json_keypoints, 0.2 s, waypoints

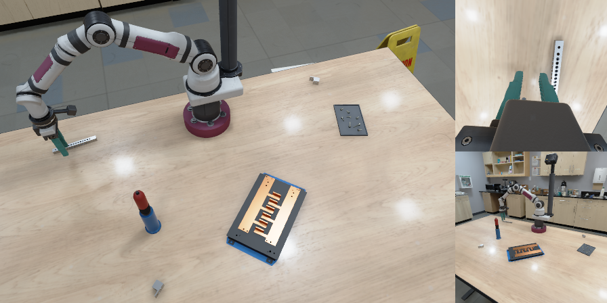R 26 -492 58, 0 0 -100, -100 -1 0, 26. Camera 839 -153 972, -57 15 -81, 29 96 -2
{"arm": {"points": [26.0, -492.3, 177.9, 49.3, -492.1, 58.0, 3.6, -492.8, 57.9]}}

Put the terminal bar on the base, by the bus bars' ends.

{"arm": {"points": [-6.5, -483.3, 179.5, 16.2, -481.7, 59.5, -29.4, -485.2, 59.6]}}
